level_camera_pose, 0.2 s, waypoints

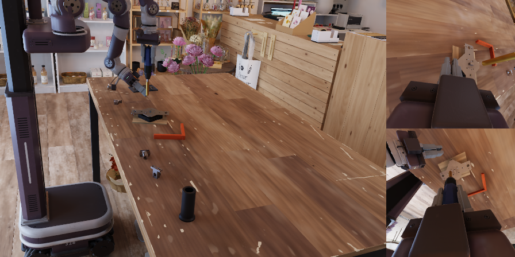R -173 391 1616, 0 100 0, 99 0 -15, 33. L -192 579 1704, 77 58 -26, -5 -34 -94, 7. Base. Camera 1426, 3 40 91, 100 -7 0
R457598654500600500599500485033 L452645676577558474495466406007 B500500500

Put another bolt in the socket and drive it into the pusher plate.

R462594662500600500599500485022 L449645686575565484524451416009
